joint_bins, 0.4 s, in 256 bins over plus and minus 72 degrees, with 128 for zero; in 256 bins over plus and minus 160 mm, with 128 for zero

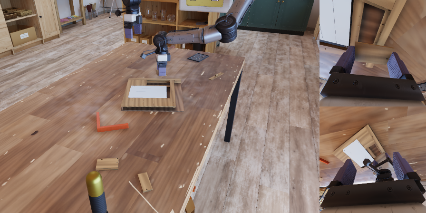R joints 102 69 -114 128 -95 77 -24, 394 -320 287, 0 0 -100, -99 13 0, 85. L joints 61 -8 -98 77 63 -81 22, 388 -169 94, 0 0 -100, -93 -38 0, 76. Torso joints 416. Base. Camera 1660 197 650, -82 -24 -51, -28 96 0

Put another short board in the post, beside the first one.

128 128 128 128 128 128 128 231 128 128 128 128 128 128 128 199 128 179 122 117
